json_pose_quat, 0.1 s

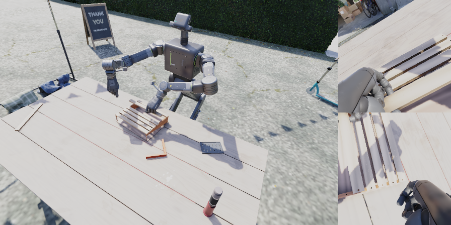R 548 -211 194, -41 -28 -87, 64 59 -49, 27, tips 16 17 107, 16 76 108, 6 44 74, -10 41 66, -21 39 59. L 496 57 112, 0 -20 -98, -100 0 0, 11, tips 17 -29 106, 18 -64 107, 6 -45 63, -10 -43 56, -22 -42 51. Base. Camera 1237 714 948, -64 -42 -65, -59 81 5
{"right": {"position": [0.548, -0.211, 0.194], "rotation": [0.135, -0.397, -0.881, 0.219], "gripper": 0.027, "thumb": [0.016, 0.017, 0.107], "index": [0.016, 0.076, 0.108], "middle": [0.006, 0.044, 0.074], "ring": [-0.010, 0.041, 0.066], "little": [-0.021, 0.039, 0.059]}, "left": {"position": [0.496, 0.057, 0.112], "rotation": [0.073, 0.704, -0.703, 0.071], "gripper": 0.011, "thumb": [0.017, -0.029, 0.106], "index": [0.018, -0.064, 0.107], "middle": [0.006, -0.045, 0.063], "ring": [-0.010, -0.043, 0.056], "little": [-0.022, -0.042, 0.051]}, "base": [0.000, 0.000, 0.000]}

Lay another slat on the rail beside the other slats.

{"right": {"position": [0.545, -0.222, 0.190], "rotation": [0.081, -0.359, -0.895, 0.252], "gripper": 0.028}, "left": {"position": [0.496, 0.056, 0.113], "rotation": [0.072, 0.704, -0.703, 0.071], "gripper": 0.000, "thumb": [0.017, -0.035, 0.103], "index": [0.019, -0.056, 0.104], "little": [-0.021, -0.042, 0.050]}}
